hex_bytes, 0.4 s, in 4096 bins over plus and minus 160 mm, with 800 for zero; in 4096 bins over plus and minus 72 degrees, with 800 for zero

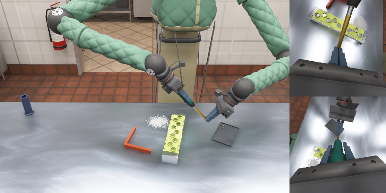R 177 640 937, 66 75 -2, 29 -28 -91, 34. L 287 756 933, -62 79 0, 1 1 100, 2. Base. Camera 877, 0 56 83, 100 0 0

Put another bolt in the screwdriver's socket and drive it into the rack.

800800800800800800FFF7F88008077FF8057FFD90800800800
